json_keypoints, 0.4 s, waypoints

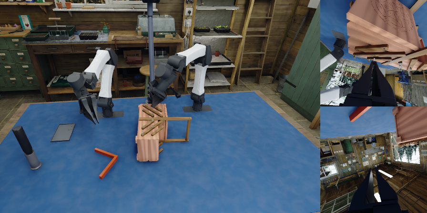R 399 -303 206, 86 45 -22, -46 89 1, 11. L 272 -27 190, 7 -65 -76, 99 14 -3, 6. Camera 1113 -134 744, -82 14 -55, 15 99 2
{"right": {"points": [295.5, -357.8, 231.7, 406.4, -316.9, 205.7, 392.0, -289.5, 206.1]}, "left": {"points": [263.6, 50.9, 281.0, 284.4, -25.2, 189.7, 258.7, -28.8, 190.6]}}

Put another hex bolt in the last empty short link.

{"right": {"points": [272.3, -408.0, 214.5, 381.8, -401.2, 163.5, 376.2, -370.8, 164.9]}, "left": {"points": [263.1, 49.6, 279.6, 281.5, -27.3, 188.8, 261.7, -30.1, 189.4]}}
